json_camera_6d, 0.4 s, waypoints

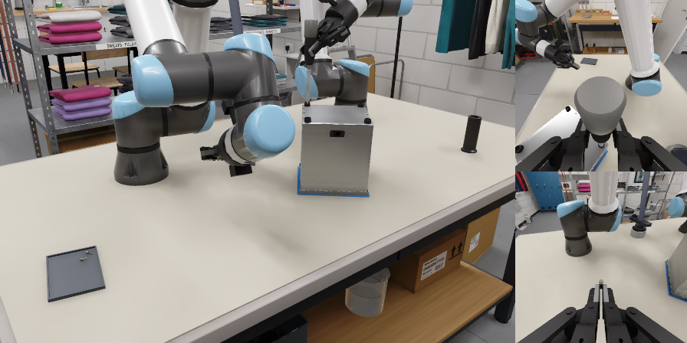R -72 -36 961, -33 9 94, 93 -14 34, 3. L 141 -325 1202, -66 72 -22, -59 -31 74, 29. Camera 521, 0 -92 -39
{"right": {"position": [-0.072, -0.036, 0.961], "rotation": [-0.158, -0.987, 0.038, 0.931, -0.136, 0.338], "gripper": 0.003}, "left": {"position": [0.141, -0.325, 1.202], "rotation": [-0.465, -0.617, -0.635, -0.594, -0.314, 0.741], "gripper": 0.029}}

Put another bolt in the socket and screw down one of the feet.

{"right": {"position": [0.027, -0.087, 1.006], "rotation": [-0.049, -0.961, -0.271, 0.932, -0.141, 0.334], "gripper": 0.004}, "left": {"position": [0.140, -0.324, 1.202], "rotation": [-0.465, -0.619, -0.633, -0.593, -0.313, 0.742], "gripper": 0.019}}
